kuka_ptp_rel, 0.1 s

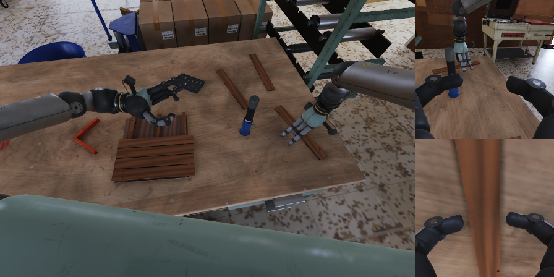R joints 87 34 -122 63 -59 13 -2, 615 -343 20, -1 1 -100, -57 82 2, 48, tips 0 -33 129, 23 101 130, 0 32 130, -23 101 131. L joints 50 72 -77 106 -6 55 147, 471 152 270, 2 -100 0, -100 -2 0, 49, tips 0 34 129, 23 -100 131, 0 -32 131, -23 -103 129. Torso joints 742. Base. Camera 123 10 693, 51 7 -86, 14 -99 0

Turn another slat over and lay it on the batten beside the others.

R: PTP_REL {A1 0.65, A2 -0.22, A3 -1.62, A4 0.48, A5 1.22, A6 0.65, A7 0.97}
R: GRIP(47.7)
L: PTP_REL {A1 0.05, A2 0.07, A3 0.07, A4 0.10, A5 -0.01, A6 -0.02, A7 0.12}
L: GRIP(49.3)
SET_torso({t1 -1.0})
